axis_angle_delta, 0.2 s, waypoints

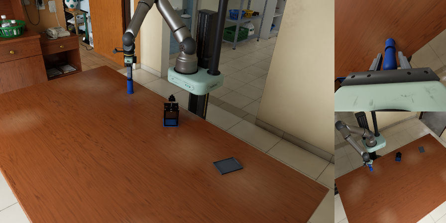R 370 -182 135, 0 0 -100, -66 -75 0, 46. Base. Camera 1305 1117 848, -60 -60 -53, -73 69 4

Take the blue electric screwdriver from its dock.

position: -0.1 0.1 -0.3; rotation: -0.85 -0.50 -0.17 0.1
